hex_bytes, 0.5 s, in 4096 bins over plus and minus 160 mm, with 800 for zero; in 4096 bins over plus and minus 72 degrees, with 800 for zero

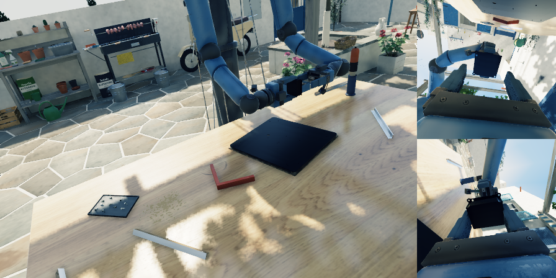R 287 392 1031, 87 0 49, 0 -100 0, 67. L 346 391 1066, -87 0 -49, 49 0 -87, 85. Base. Camera 1342, -8 49 87, 99 16 0

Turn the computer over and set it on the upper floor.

78F73272A98C8AB7FD63B80080080080080080017F800800800
